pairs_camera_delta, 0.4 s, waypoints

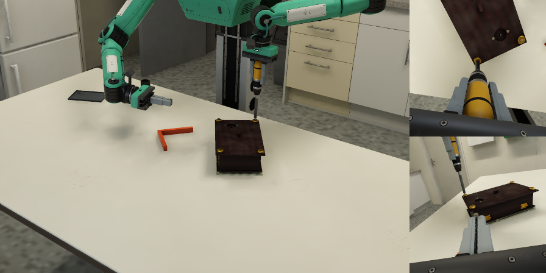R -128 -120 1833, 95 21 -21, -29 44 -85, 2. L 180 -194 1763, -3 90 43, -80 -28 53, 30. Base. Camera 860, 1 -89 -45

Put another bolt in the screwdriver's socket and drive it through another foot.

R: position x=+0 y=+0 z=+0 grip=-2 | L: position x=+0 y=+1 z=+1 grip=-10 | base forward=+0 left=+0 turn_left=+0.0
